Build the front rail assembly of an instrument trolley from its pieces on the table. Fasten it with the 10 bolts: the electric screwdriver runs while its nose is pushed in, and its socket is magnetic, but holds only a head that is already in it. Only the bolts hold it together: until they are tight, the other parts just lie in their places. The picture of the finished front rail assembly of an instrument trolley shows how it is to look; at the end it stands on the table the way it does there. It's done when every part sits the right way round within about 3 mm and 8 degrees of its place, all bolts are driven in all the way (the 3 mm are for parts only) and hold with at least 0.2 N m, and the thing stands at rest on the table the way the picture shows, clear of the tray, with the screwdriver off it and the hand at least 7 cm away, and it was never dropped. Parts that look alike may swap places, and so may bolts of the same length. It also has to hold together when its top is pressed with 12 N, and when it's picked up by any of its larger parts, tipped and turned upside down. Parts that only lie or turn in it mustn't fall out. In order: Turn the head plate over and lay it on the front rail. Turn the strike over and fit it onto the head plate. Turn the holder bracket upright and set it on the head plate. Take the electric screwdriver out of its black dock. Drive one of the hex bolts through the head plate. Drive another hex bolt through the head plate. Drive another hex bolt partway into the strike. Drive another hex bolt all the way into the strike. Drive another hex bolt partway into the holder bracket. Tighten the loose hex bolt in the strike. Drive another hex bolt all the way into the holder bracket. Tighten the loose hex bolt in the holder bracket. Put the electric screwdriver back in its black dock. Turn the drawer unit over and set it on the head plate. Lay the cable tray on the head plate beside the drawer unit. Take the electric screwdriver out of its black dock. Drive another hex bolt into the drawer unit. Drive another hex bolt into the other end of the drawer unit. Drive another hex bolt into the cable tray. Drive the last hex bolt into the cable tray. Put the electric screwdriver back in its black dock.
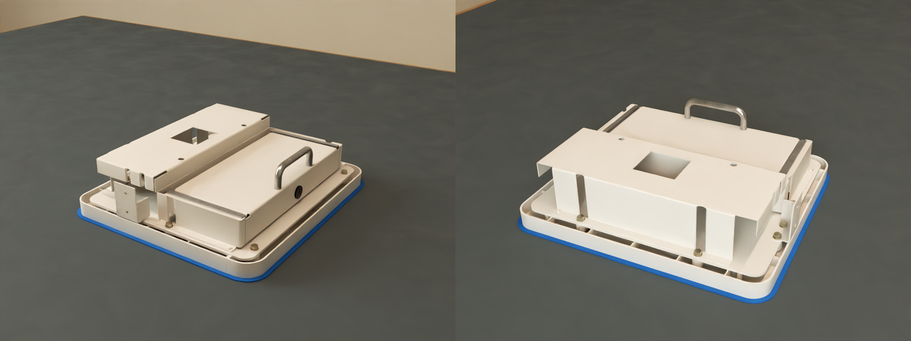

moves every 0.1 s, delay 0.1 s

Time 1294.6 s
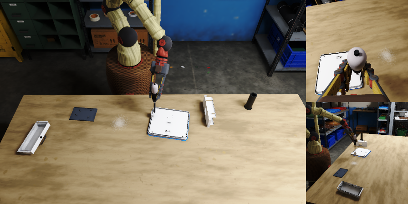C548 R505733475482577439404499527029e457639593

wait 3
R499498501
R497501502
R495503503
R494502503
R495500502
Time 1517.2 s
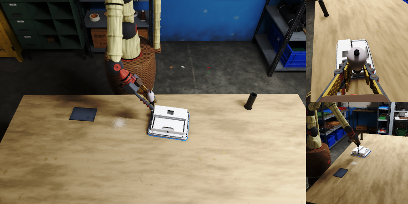C548 R500736465564575482474499404029e458605547

hold
R498498501
R497499501
hold
R499499501
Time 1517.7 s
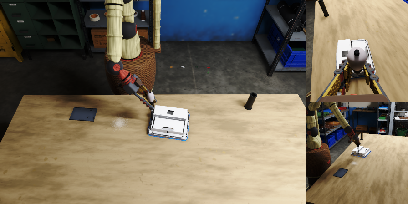C548 R500737465564574482474499404029e458606546

R500499501
R500499501
R500499501
hold
hold
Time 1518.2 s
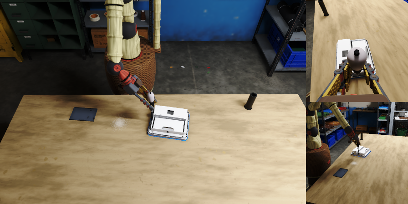C548 R500738465564575482474499404029e458606546

hold
hold
hold
Re500507501
R499498501
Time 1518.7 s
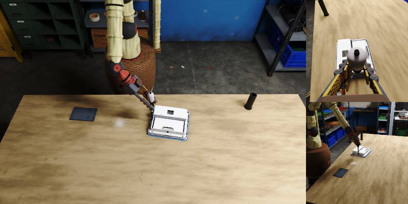C548 R500738465564575482474499404029e458606546

hold
hold
hold
hold
hold
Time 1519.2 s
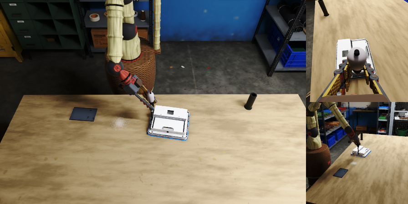C548 R500738465564575482474500404029e458607547

hold
hold
hold
hold
hold
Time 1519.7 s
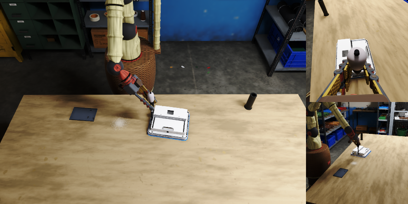C548 R500738465564575482474499404029e458607547

hold
hold
hold
hold
hold
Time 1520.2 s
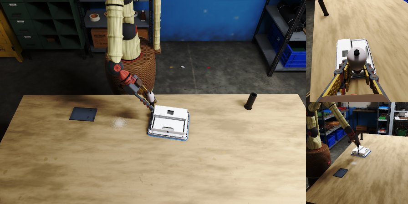C548 R500738465564575482474499404029e458607547

hold
hold
hold
hold
hold
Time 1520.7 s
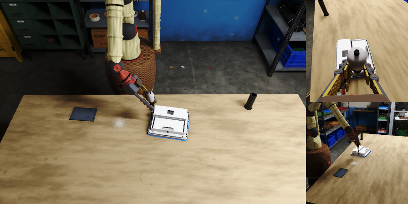C548 R500738465564575482474499404029e458607547

hold
R498498500
R497498500
R497499500
R498499500
R500499501499500500500
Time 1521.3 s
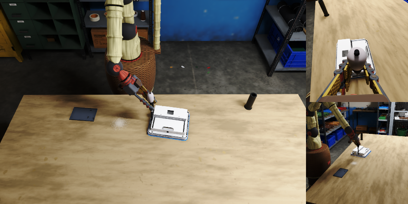C548 R500738464565574483474500403029e458607547

R502499503
R502498502
R501498500
R499498500
R497499502
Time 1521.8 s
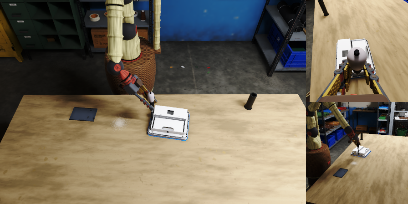C548 R500738465564575482474499404029e458607547

R497499504
hold
hold
hold
Re501507501
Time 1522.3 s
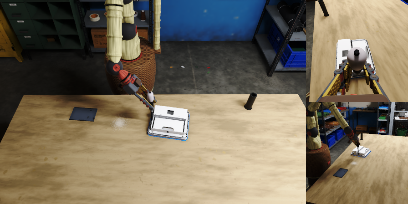C548 R500738465565574481474498404029e458607548

hold
hold
R499498502
hold
hold
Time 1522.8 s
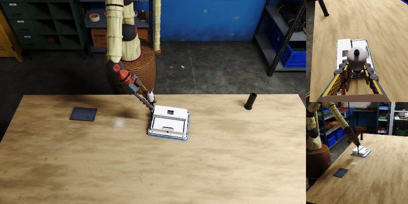C548 R500738465565574481474499404029e458609549

hold
hold
hold
hold
hold
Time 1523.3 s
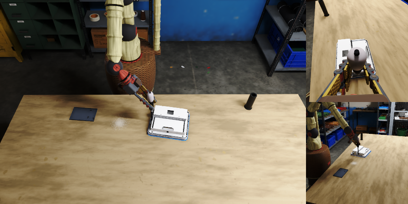C548 R500738465565574481474499404029e458609549

hold
hold
hold
hold
hold
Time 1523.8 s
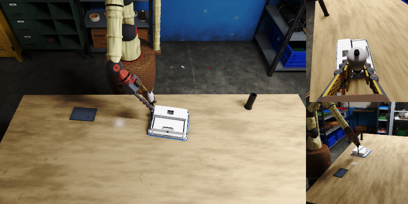C548 R500738465565574481474499404029e458609549

hold
hold
hold
R499499501
R500500500
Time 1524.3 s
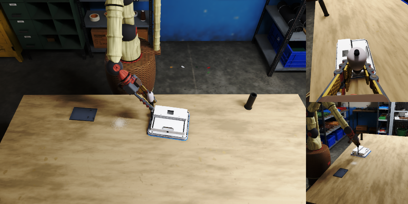C548 R500738465565574481474499404029e458609549

R500501500
R500502500
hold
R500501501
hold
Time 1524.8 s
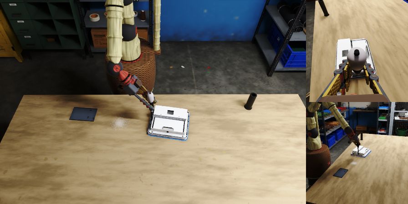C548 R500738465565574482474499403029e458609548

R500501501
R500502501
hold
hold
hold
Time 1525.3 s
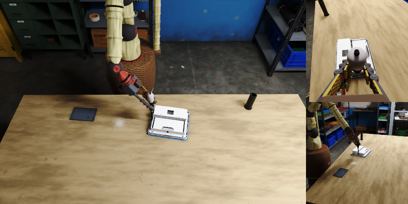C548 R500739465565574482474499403029e458609548

hold
hold
R500502501
hold
hold
